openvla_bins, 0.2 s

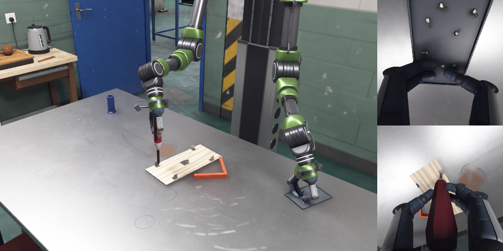R -122 26 1390, -1 89 46, -32 -43 84, 19, tips 0 -18 145, 12 18 146, -12 18 146. L 414 270 1305, -3 90 42, 48 39 -78, 11, tips 0 14 128, 12 -13 130, -12 -14 131. Base. Camera 836, 2 -89 -46

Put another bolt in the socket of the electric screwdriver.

128 129 128 128 128 128 8 128 128 128 128 128 128 128 128 128 128 128 128 128 128 128 25 128 128 128 128 128 128 128 128 128 128 128 128
